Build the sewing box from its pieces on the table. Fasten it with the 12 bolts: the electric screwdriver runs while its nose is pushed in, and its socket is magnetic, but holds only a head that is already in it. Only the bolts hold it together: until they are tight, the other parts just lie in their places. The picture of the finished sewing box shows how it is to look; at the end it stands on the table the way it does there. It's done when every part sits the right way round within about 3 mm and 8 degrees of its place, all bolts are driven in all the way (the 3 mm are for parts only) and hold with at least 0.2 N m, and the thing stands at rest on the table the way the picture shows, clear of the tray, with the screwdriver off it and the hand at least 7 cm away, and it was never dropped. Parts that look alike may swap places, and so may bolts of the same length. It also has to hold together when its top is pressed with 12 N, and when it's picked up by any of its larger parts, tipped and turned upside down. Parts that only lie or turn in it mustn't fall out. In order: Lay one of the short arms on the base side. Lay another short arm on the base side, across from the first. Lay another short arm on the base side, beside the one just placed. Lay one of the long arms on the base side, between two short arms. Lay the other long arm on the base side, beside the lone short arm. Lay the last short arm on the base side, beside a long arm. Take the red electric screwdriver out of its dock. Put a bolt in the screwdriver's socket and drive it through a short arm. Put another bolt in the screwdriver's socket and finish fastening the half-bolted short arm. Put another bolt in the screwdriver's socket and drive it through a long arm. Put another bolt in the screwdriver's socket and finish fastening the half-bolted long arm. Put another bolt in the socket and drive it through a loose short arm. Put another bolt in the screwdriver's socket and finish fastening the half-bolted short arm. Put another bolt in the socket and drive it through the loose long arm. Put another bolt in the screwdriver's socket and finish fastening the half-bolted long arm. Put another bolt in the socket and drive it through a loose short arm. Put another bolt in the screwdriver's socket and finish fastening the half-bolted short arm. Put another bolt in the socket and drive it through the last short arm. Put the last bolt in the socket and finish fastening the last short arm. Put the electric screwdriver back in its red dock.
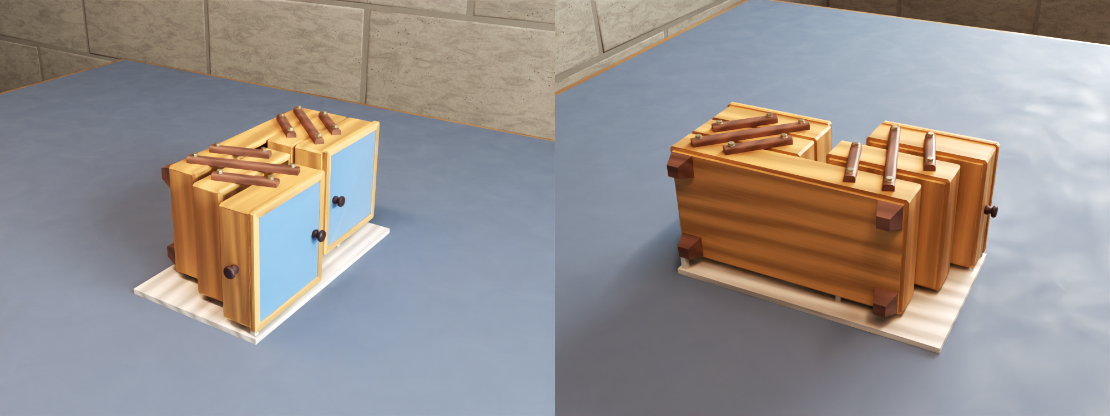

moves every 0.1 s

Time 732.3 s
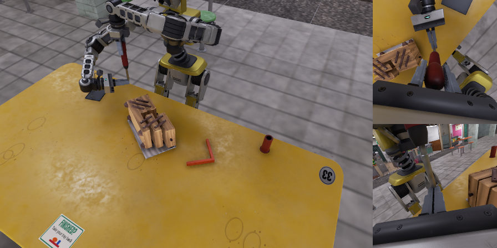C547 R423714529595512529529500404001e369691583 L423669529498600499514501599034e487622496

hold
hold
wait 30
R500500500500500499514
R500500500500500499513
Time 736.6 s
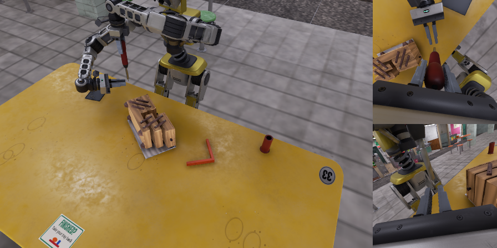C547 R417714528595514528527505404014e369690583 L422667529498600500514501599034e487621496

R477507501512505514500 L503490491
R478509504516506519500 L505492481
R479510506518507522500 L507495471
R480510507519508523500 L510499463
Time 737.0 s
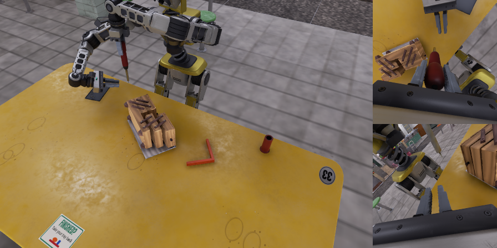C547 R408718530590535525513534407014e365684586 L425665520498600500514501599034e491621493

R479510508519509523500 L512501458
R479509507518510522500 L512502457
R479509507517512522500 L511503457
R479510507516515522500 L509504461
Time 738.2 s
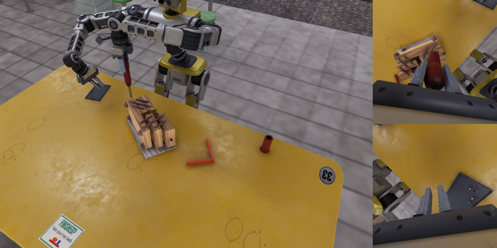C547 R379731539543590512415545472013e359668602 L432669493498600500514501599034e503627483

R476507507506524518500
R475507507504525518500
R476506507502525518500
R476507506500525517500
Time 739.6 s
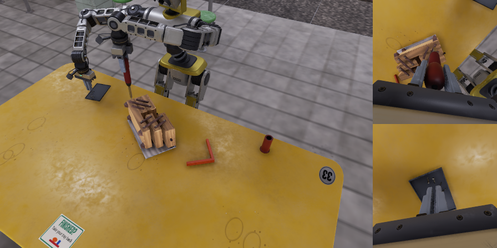C547 R359740544500600500409500540006e360665613 L432669494498600500514501599034e503627483

hold
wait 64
R500503500 L500500500
R501507500 L499501500
R501513500 L497502500
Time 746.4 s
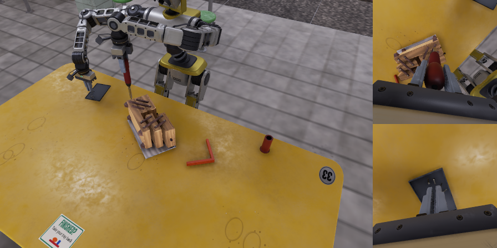C547 R359742544500600500409500540006e360665613 L431669493498600500514501599034e503627483

R500519501 L496503501
R500521501 L497503501
R501518501 L498503501
R501513500 L499503500
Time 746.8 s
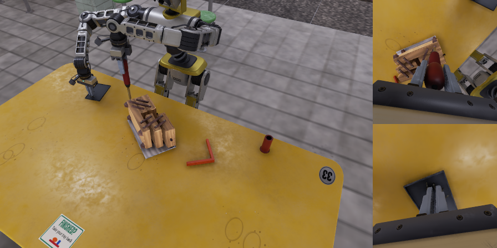C547 R360750544500600500409500540006e360668611 L430671494498600500514501599034e502628483

R500509501 L500503500
R500506500 L500502500
R500504500 L500501500
R500502500 L500501501
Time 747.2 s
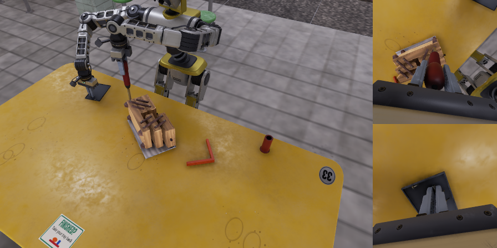C547 R360752544500600500409500540006e360669610 L430672494498600500514501599034e502628483

R500502500500500500494 L500501501
L500501500
L500501500
L500501500
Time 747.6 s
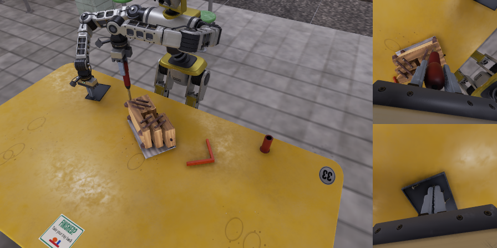C547 R359752544500600500409500540002e360669610 L430673494498600499514501599034e502629483

L499501500
L499501500
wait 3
L500499500
hold
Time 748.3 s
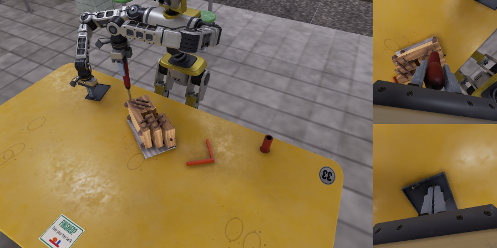C547 R359752544500600500409500540002e360669610 L430674494498600499514501599034e501629483

hold
hold
hold
hold
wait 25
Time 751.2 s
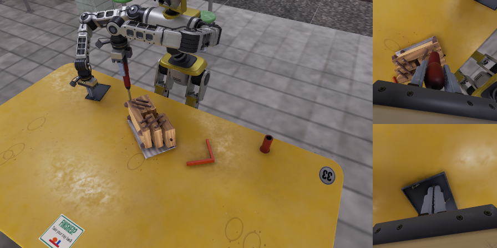C547 R359752544500600500409500540002e360669610 L430674494498600499514501599034e502629483

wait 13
R500501501
R500498501 L500501500
R500493501 L500502500
R502486500499499500500 L500504501
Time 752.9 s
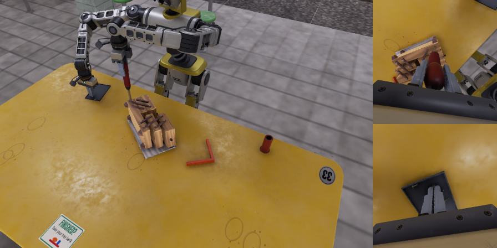C547 R360751544500600500408500540002e360668611 L430674494498600499514501599034e502629483

R505481499498498498500 L500506501e502500499
R510480497496494495500 L500508500
R516482495494489491500 L500507500
R524485493491484488500 L500507500
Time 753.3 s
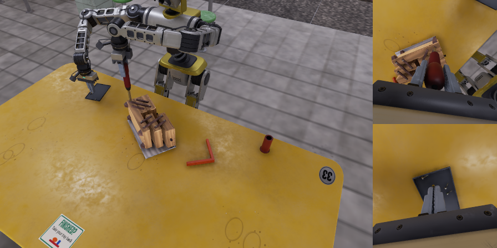C547 R364743543507600495406508532002e361665615 L430675494498600499514501599034e502629483

R529486491488481485500
R531487491486480484500 L499507500
R532487491486480485500
R532487491484481486500
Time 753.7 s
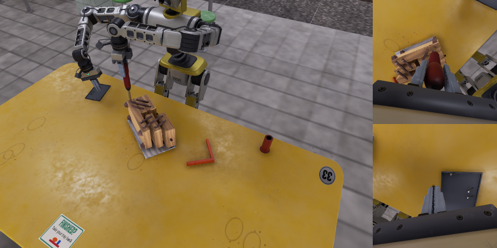C547 R377737540531593482405532500002e361664618 L430675494498600499514501599034e502629483

R531486491483482486500
R531486491482483487500 L500507500
R531486492480483488500
R531484492478484489500 L500507500
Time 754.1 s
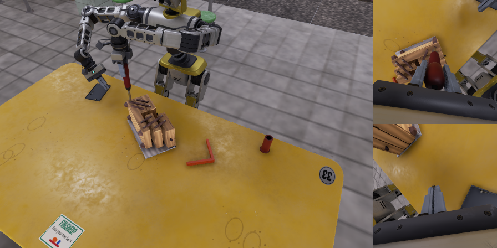C547 R391731536554578469417544466002e362664621 L430675494498600499514501599034e502629483

R531484493478485489500
R531484492478486489500 L500507500
R530484492476487490500 L500508500
R529484492475488491500
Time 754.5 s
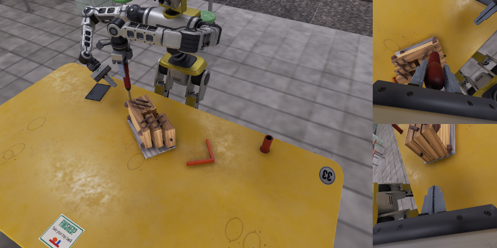C547 R404724533572556460434539436002e362665621 L430676494498600499514501599034e502629483

R528484493475490491500
R528484493474491491500e500508495
R528484494474493491500
R525484494475494492500
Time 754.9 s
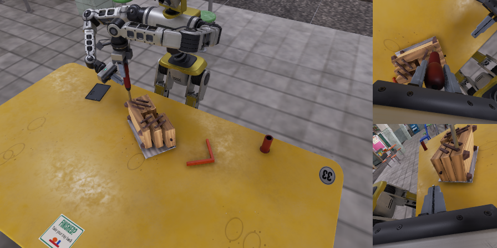C547 R416717530584529454447518417002e362669620 L430676494498600499514501599034e502629482

R521487496478495494500
R515491497484497496500
R510494498491498497500 L499508500
R505497499496499498500
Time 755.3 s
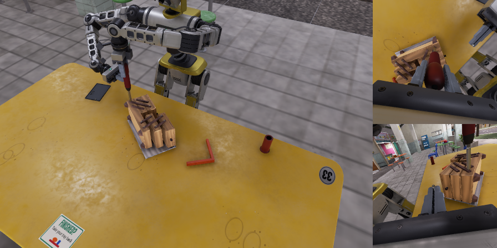C547 R423713529587512453452501412002e363674618 L430676494498600499514501599034e502629482

hold
hold
hold
hold
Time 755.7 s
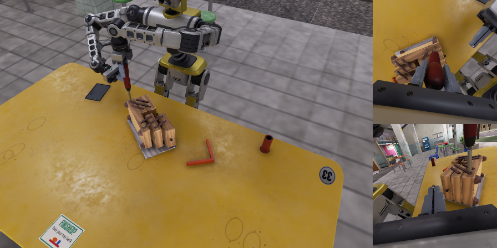C547 R424712529588511453453500412002e363674618 L430676494498600499514501599034e502629483

hold
hold
L500508500
hold
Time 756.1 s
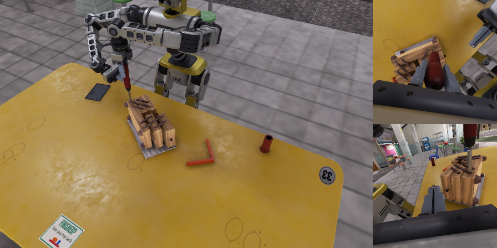C547 R424712529588511453453500412002e363674618 L430676494498600499514501599034e502629482

hold
hold
hold
hold
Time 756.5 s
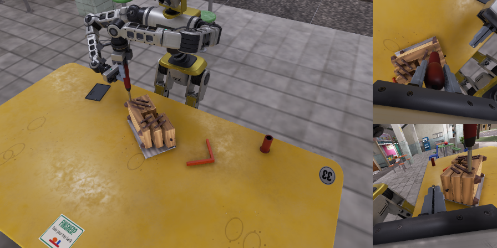C547 R424712529588511453453500412002e363674618 L430676494498600499514501599034e502629482

hold
hold
hold
hold
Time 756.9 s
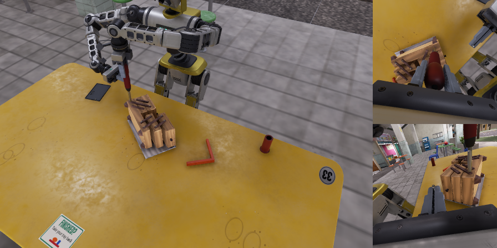C547 R424712529588511453453500412002e363674618 L430676494498600499514501599034e502629482

hold
hold
hold
hold
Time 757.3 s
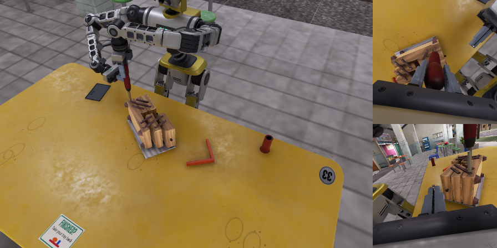C547 R424712529588511453453500412002e363674618 L430677494498600499514501599034e502630482

hold
hold
hold
hold
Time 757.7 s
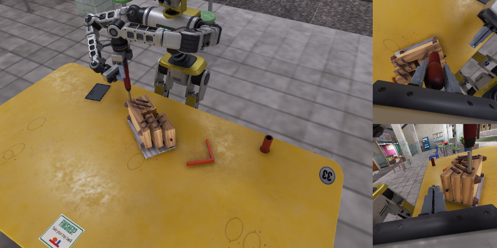C547 R424712529588511453453500412002e363674618 L430677494498600499514501599034e502630482

hold
hold
hold
hold
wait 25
